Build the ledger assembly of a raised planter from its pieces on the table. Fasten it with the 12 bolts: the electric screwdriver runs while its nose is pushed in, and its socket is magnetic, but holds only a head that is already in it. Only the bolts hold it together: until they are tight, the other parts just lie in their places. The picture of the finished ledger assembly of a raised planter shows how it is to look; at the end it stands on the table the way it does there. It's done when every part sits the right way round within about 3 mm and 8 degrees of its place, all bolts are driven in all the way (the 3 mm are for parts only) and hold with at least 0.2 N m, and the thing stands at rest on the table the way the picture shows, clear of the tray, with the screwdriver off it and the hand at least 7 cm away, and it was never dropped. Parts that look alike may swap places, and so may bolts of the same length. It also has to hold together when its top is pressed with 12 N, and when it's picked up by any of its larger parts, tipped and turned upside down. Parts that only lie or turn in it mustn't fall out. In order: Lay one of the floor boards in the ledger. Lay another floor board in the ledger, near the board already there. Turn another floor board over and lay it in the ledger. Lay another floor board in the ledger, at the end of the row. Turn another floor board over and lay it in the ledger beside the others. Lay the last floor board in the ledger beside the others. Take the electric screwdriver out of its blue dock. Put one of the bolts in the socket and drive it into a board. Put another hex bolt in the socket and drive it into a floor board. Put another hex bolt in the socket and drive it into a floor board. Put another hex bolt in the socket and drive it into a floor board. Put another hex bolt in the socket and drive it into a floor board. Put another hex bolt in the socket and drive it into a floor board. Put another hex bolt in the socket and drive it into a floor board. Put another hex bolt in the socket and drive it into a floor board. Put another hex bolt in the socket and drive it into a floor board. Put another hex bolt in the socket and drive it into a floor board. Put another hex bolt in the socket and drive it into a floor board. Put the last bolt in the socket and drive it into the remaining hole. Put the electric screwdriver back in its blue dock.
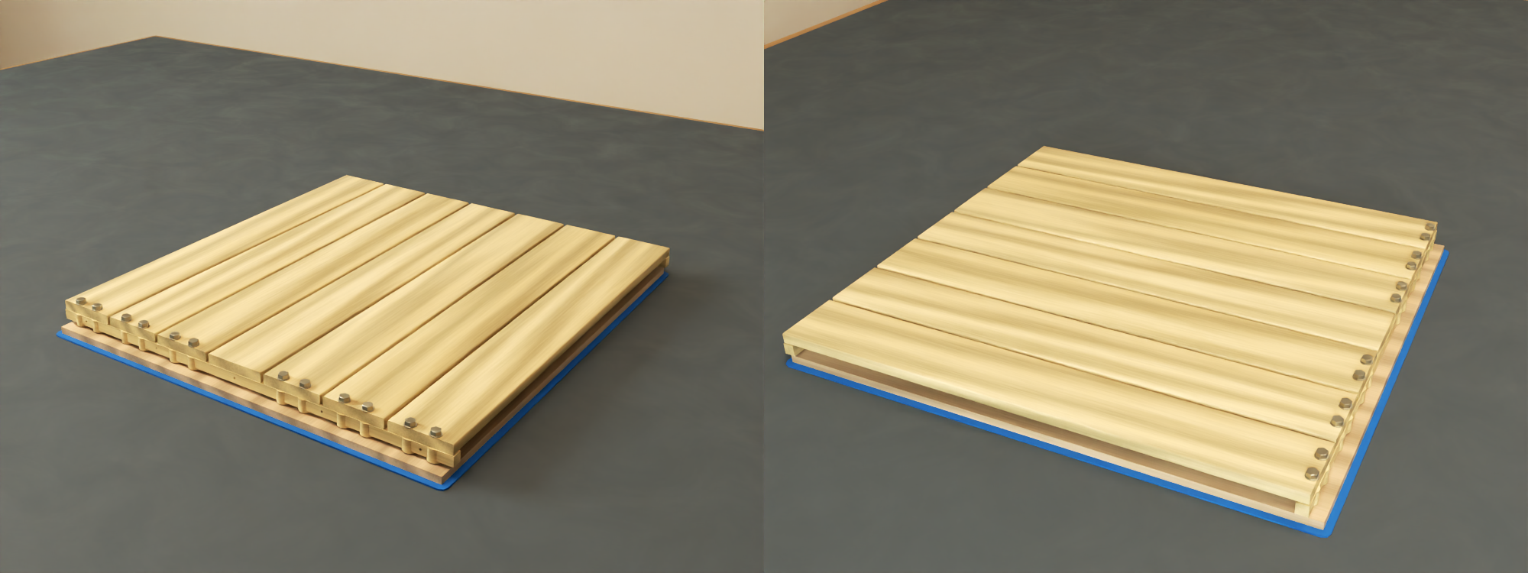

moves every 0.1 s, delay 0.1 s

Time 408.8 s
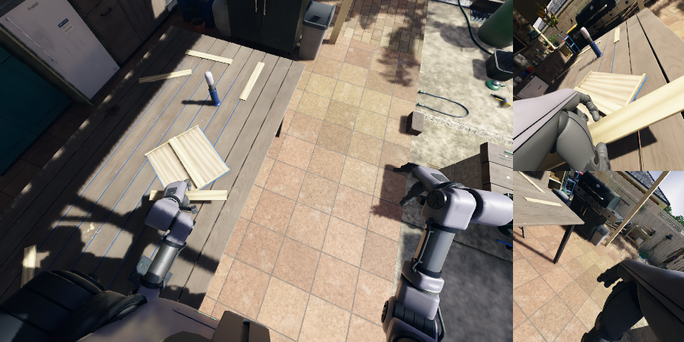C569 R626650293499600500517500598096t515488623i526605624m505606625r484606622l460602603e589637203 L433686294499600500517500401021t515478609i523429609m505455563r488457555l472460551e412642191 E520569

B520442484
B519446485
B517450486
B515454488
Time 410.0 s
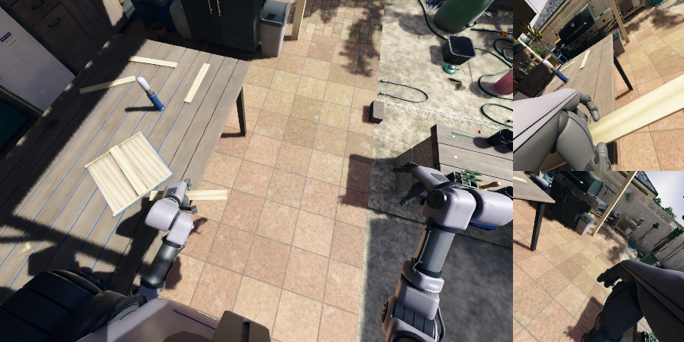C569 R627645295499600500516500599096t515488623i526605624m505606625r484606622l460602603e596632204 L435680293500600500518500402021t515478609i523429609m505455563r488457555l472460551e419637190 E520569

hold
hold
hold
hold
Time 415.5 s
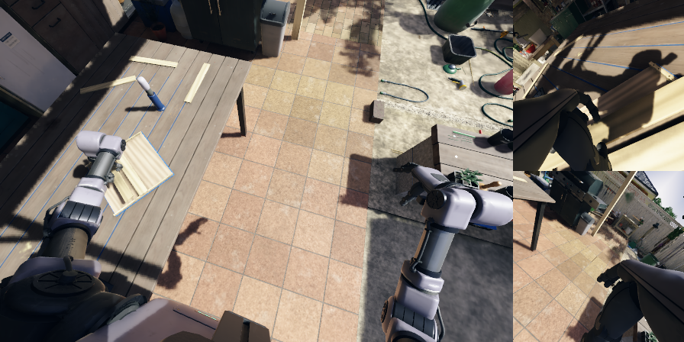C569 R623650295499600500515500599096t515488623i526605624m505606625r484606622l460602603e591637204 L339697319512599511562484577021t515478609i523429609m505455563r488457555l472460551e383623260 E520569

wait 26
L501503501501500501500
L501508503502500502500
L501510503502500502500
L502509501
L500506500
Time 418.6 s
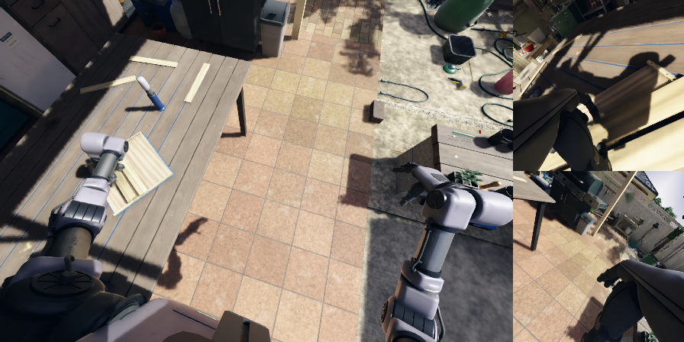C569 R623650295499600500515500599096t515488623i526605624m505606625r484606622l460602603e591637204 L340700320511599513563483576021t515478609i523429609m505455563r488457555l472460551e385625261 E520569

L500503500
hold
hold
hold
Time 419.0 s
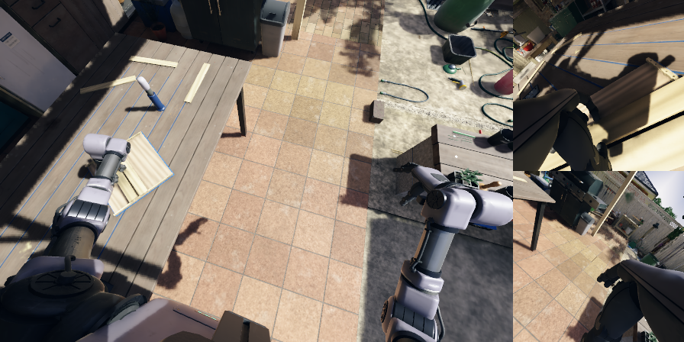C569 R622650295499600500515500599096t515488623i526605624m505606625r484606622l460602603e591637204 L340701320510599513563483576021t515478609i523429609m505455563r488457555l472460551e386626261 E520569

hold
L500501500
L500502500
L500503500
L500503499
L500503499
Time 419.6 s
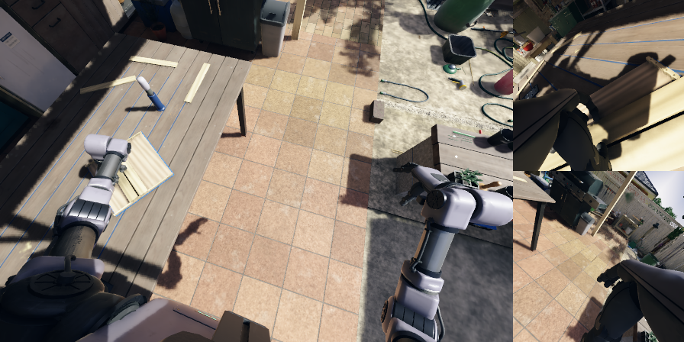C569 R623650295499600500515500599096t515488623i526605624m505606625r484606622l460602603e591637204 L340702320510599513563483576021t515478609i523429609m505455563r488457555l472460551e387626262 E520569

L500503500
L500502501
L500503500
L500500500
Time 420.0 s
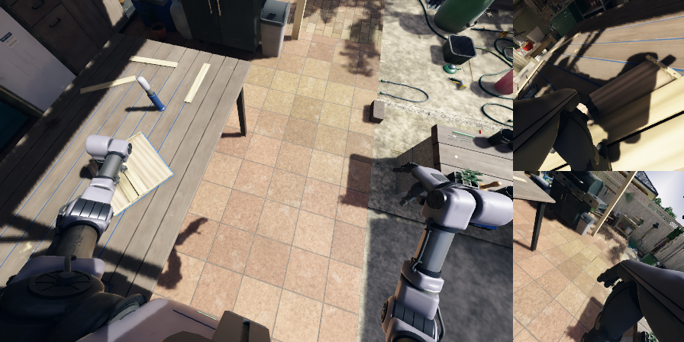C569 R622650295499600500515500599096t515488623i526605624m505606625r484606622l460602603e591637204 L340703320510599513563484576021t515478609i523429609m505455563r488457555l472460551e388626263 E520569

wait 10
Li498519491
hold
hold
hold
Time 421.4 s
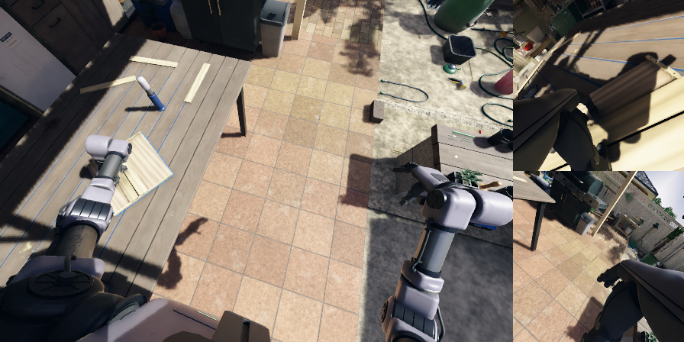C569 R622650295499600500515500599096t515488623i526605624m505606625r484606622l460602603e591637204 L340703320510599513563483576021t515478609i523429609m505455563r488457555l472460551e387626262 E520569

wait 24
L499499500
L499498500
hold
hold
L500500501t504479491
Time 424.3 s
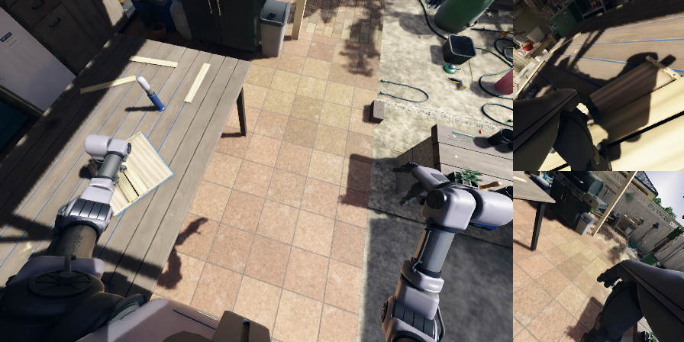C569 R622650295499600500515500599096t515488623i526605624m505606625r484606622l460602603e591637204 L340703320510599513563483576021t515478609i523429609m505455563r488457555l472460551e387626262 E520569

hold
hold
hold
hold
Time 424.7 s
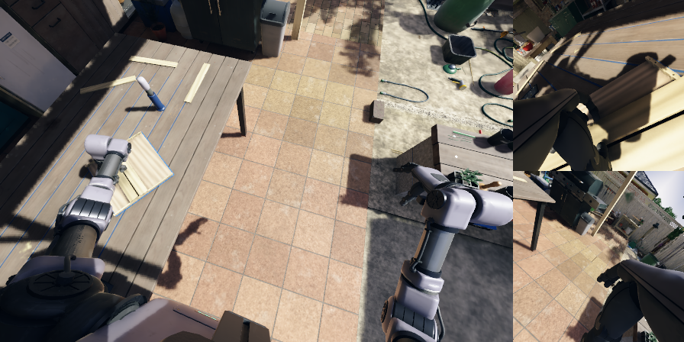C569 R623650295499600500515500599096t515488623i526605624m505606625r484606622l460602603e591637204 L340703320510599513563483576021t516478609i523429609m505455563r488457555l472460551e387626263 E520569

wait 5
L499501500
hold
L500501500
hold
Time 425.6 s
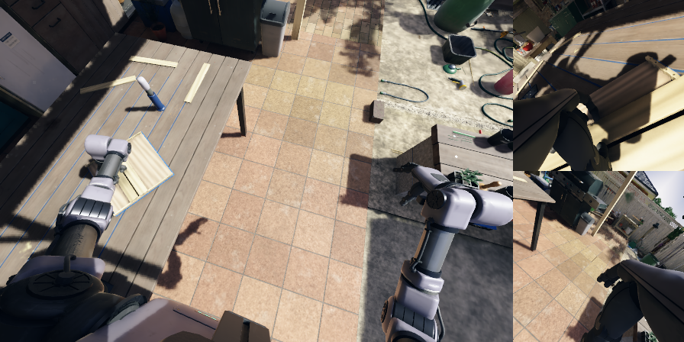C569 R622650295499600500515500599096t515488623i526605624m505606625r484606622l460602603e591637204 L339703320510599513563483576021t516478609i523429609m505455563r488457555l472460551e388626263 E520569

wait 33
L500501500
Lt503483494i499516493
Lt503487495i499512495
Lt501494498i499506498
Lt500500499i500501500
Lt500501500i500499500
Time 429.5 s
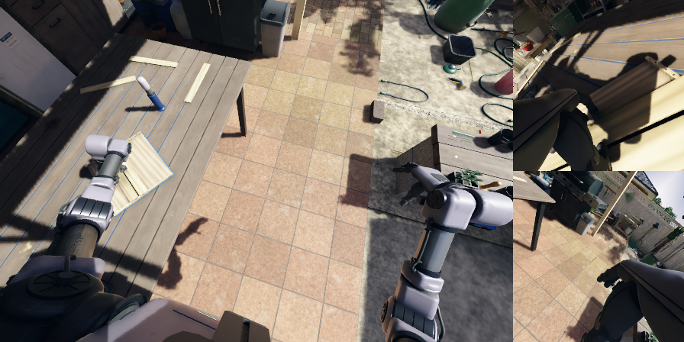C569 R622650295499600500515500599096t515488623i526605624m505606625r484606622l460602603e591637204 L339703320510599513563484576021t516478609i523429609m505455563r488457555l472460551e388626263 E520569

hold
Lt500501500i500498500
Lt500502500i500498500m500500501r500501501l500500501
L500500500
Lt500501500i500500501m500501505r500501505l500501504
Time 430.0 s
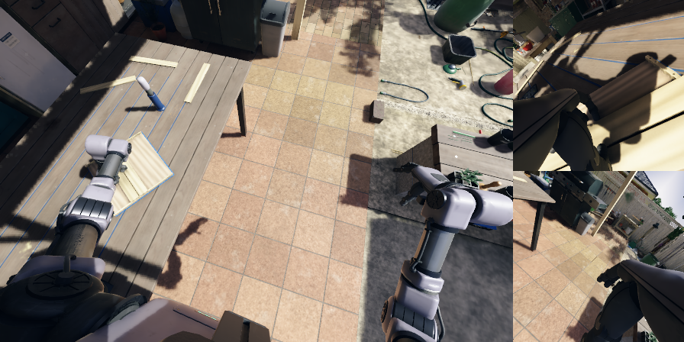C569 R622650295499600500515500599096t515488623i526605624m505606625r484606622l460602603e591637204 L339703320510599513563483576024t516480609i523427609m505455563r488457556l472460551e388626263 E520569

Lt500503500i500497500m500502507r500501505l500501504
Lt500504500i500496500m500502508r500501505l500501504
Lm500500506r500501505l500501504
Lm500499504r500501505l500501504
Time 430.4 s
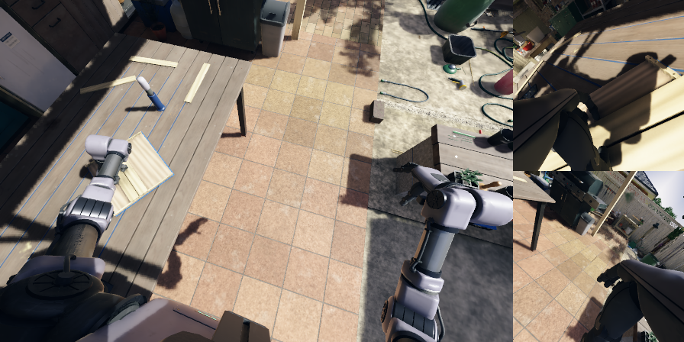C569 R622650295499600500515500599096t515488623i526605624m505606625r484606622l460602603e591637204 L339703320510599513563483576029t515484609i524423610m505457572r489459562l473461556e388626263 E520569

Ll500501503
Ll500501502
Lm500500501
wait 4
L500498500
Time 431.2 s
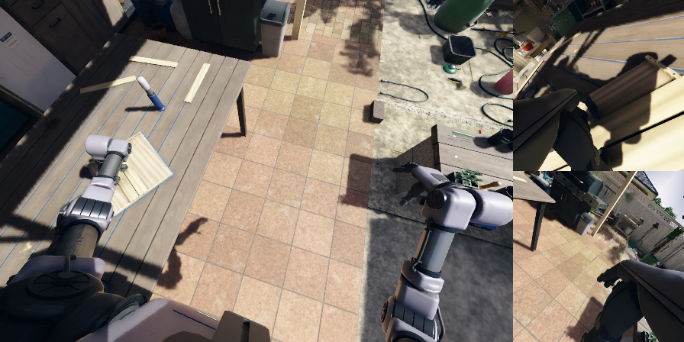C569 R622650295499600500515500599096t515488623i526605624m505606625r484606622l460602603e591637204 L339703320510599513563483576030t515484609i524423610m505456574r489460566l473462560e388626263 E520569

L500490500
L499481500
L499475500
L501475500
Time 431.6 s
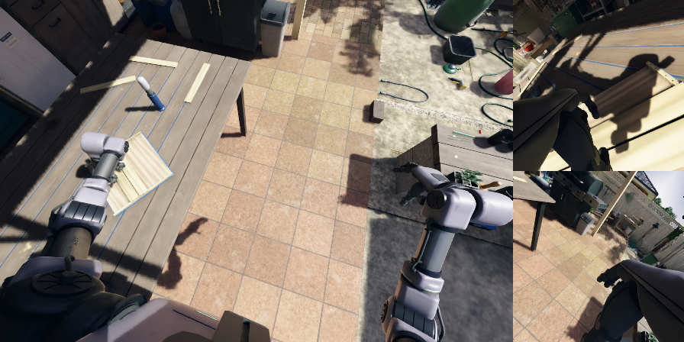C569 R622650295499600500515500599096t515488623i526605624m505606625r484606622l460602603e591637204 L339696320510599513563484576030t515484609i524423610m505456574r489460566l473462560e382624259 E520569

L502485500
hold
L500500500500500500500
hold
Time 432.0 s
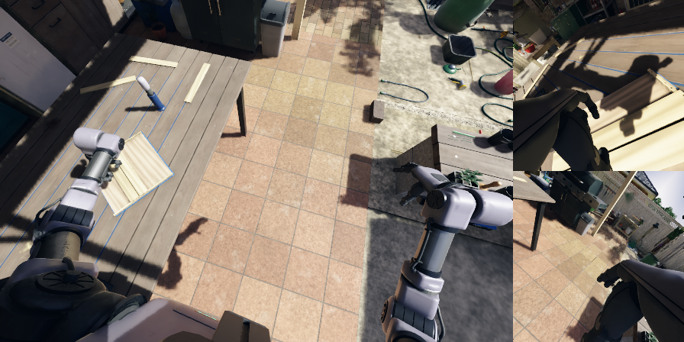C569 R623650295499600500515500599096t515488623i526605624m505606625r484606622l460602603e591637204 L340692320510599513563484576030t515484609i524423610m505456574r489460566l473462560e379622257 E520569

hold
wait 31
B500501501
B500503505
B500506511
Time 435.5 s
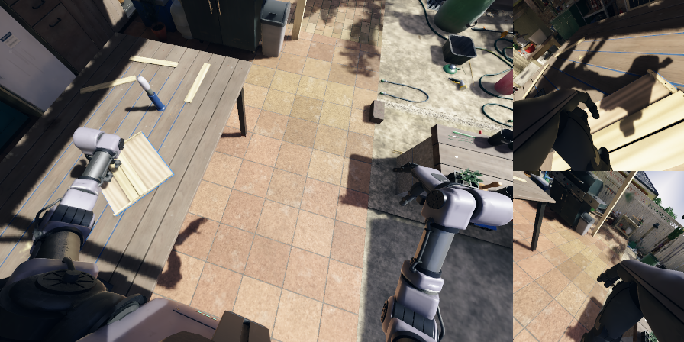C569 R622650295499600500515500599096t515488623i526605624m505606625r484606622l460602603e591637204 L339692320510599513563484576030t515484609i524423610m505456574r489460566l473462560e379622257 E520569

B500510518
B500514524
L499499500 B500517530
B500520535
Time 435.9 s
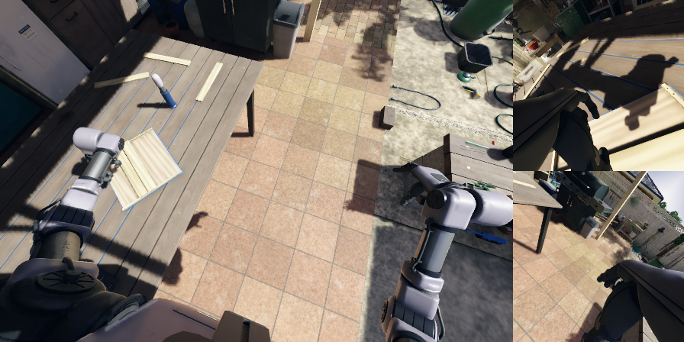C569 R619651295499600500516500599096t515488623i526605624m505606625r484606622l460602603e589638202 L336693320510599513563484576030t515484609i524423610m505456574r489460566l473462560e378622258 E520569

B500523540
B500526545
B499528549
B499531555
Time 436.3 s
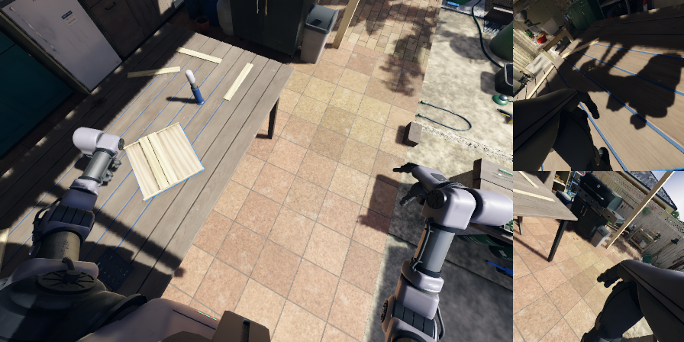C569 R621650297499600500514500599096t515488623i526605624m505606625r484606622l460602603e592637203 L338691319509599514562484577030t515484609i524423610m505456574r489460566l473462560e380621258 E520569

B499534560
B499536564
B499538567
B498540570
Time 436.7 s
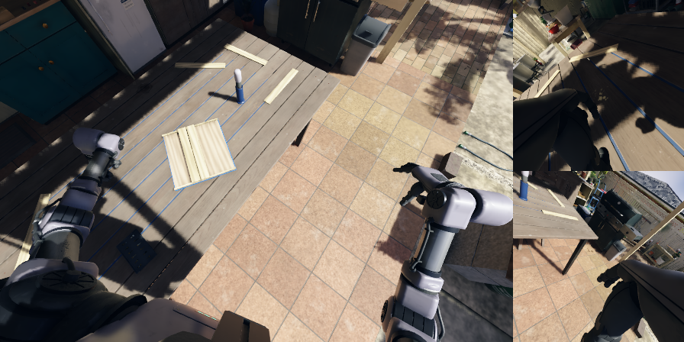C569 R609651303499600500512500599096t515488623i526605624m505606625r484606622l460602603e582638210 L326693317509599514560483578030t515484609i524423610m505456574r489460566l473462560e368622255 E520569

B498542574
B498544577
B498545578
B498546581
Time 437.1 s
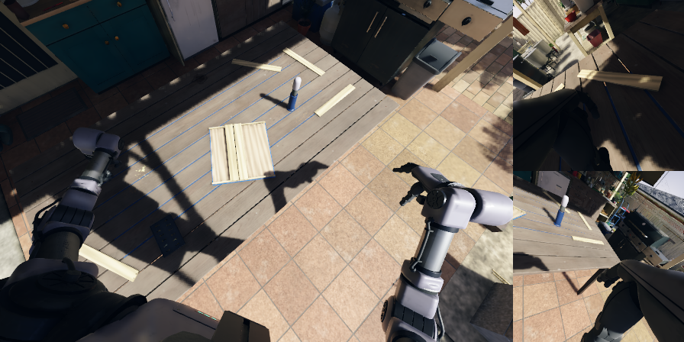C569 R617649301499600500514500599096t515488623i526605624m505606625r484606622l460602603e590636205 L334691321510599514562483577030t515484609i524423610m505456574r489460566l473462560e378620262 E520569

B498546581
B497547584
B497548585
B497548584
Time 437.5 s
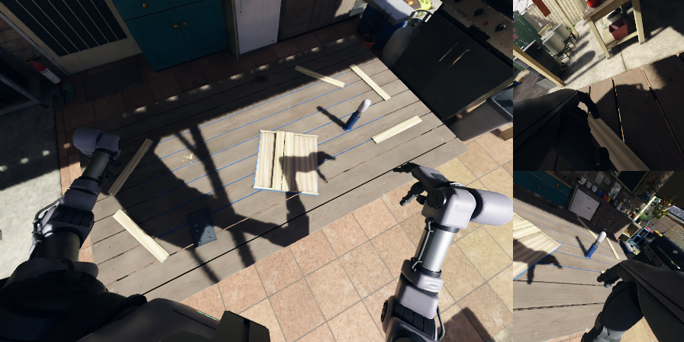C569 R613650303499600500510500599096t515488623i526605624m505606625r484606622l460602603e586637211 L329691313509599514559483579030t515484609i524423610m505456574r489460566l473462560e372621252 E520569

B498548585
B498547582
B498546581
B497545580
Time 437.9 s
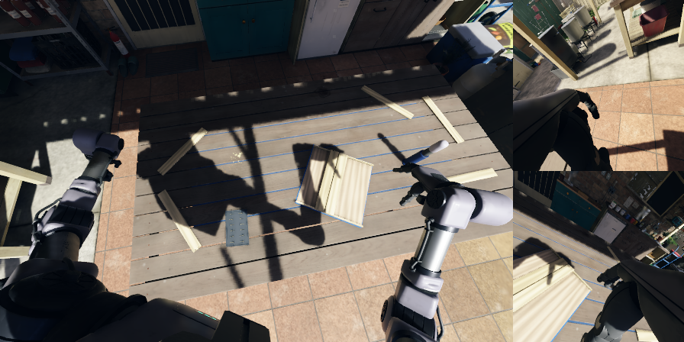C569 R618649304499600500515500599096t515488623i526605624m505606625r484606622l460602603e590636209 L335690326510599514562483577030t515484609i524423610m505456574r489460566l473462560e379620266 E520569

B497545580
B498543576
B499541573
B499540571
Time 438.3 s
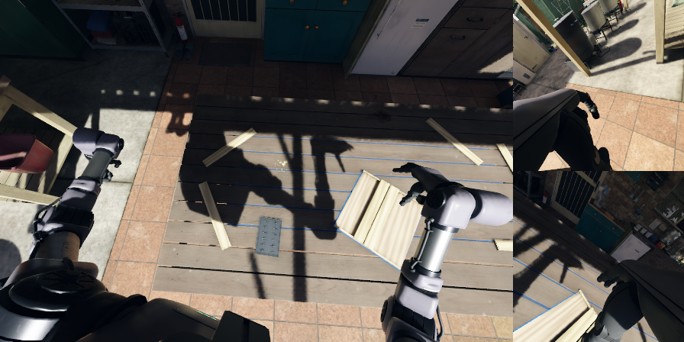C569 R620649300499600500514500599096t515488623i526605624m505606625r484606622l460602603e592636204 L336690319509599514561483577030t515484609i524423610m505456574r489460566l473462560e381620259 E520569

B499538567
B499537565
B499534560
B499532556
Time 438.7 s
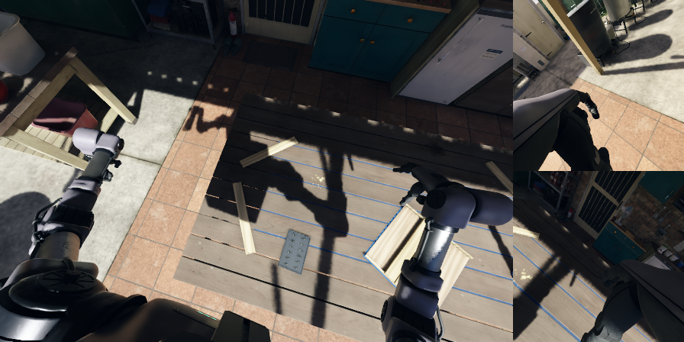C569 R615649306499600500512500599096t515488623i526605624m505606625r484606622l460602603e588636214 L332690320509599514560483578030t515484609i524423610m505456574r489460566l473462560e374620259 E520569

B499529550
B500525544
B500522539
B500520535
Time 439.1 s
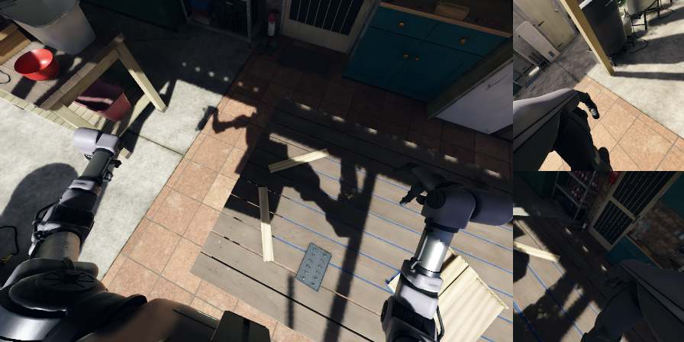C569 R625648297499600500516500599096t515488623i526605624m505606625r484606622l460602603e594635204 L342690325510599513564483575030t515484609i524423610m505456574r489460566l473462560e383620262 E520569

B500517530
B500513523
B500510517
B500507512
